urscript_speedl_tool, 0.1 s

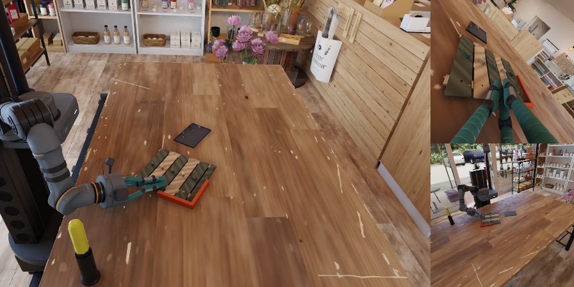R -138 771 802, 79 26 56, 26 -96 8, 9. Base. Camera 802, 4 60 80, 100 -6 0

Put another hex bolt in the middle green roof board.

speedl(in_tool([-0.003, -0.014, -0.003, 0.00, 0.00, 0.00]), a=5)
rq_move(239)
set_base([0.000, 0.000, 0.00])
